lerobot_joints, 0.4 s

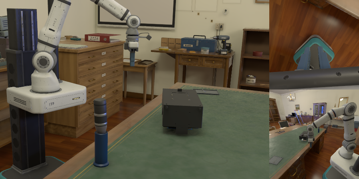R joints -49 13 110 0 57 -1, 358 348 176, 0 0 -100, 76 -65 0, 17. Torso joints 380. Base. Camera 1549 -955 461, -65 72 -24, 74 67 3
{"j1.pos": -49.3, "j2.pos": 13.5, "j3.pos": 109.9, "j4.pos": -0.1, "j5.pos": 56.7, "j6.pos": -0.6, "grip.pos": 15, "t1.pos": 380.1, "forward.pos": 0.0, "left.pos": 0.0, "turn_left.pos": 0.0}

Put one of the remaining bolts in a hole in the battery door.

{"j1.pos": -45.8, "j2.pos": 13.1, "j3.pos": 110.6, "j4.pos": 0.1, "j5.pos": 56.6, "j6.pos": -0.9, "grip.pos": 15, "t1.pos": 380.0, "forward.pos": 17.6, "left.pos": 0.1, "turn_left.pos": 0.0}
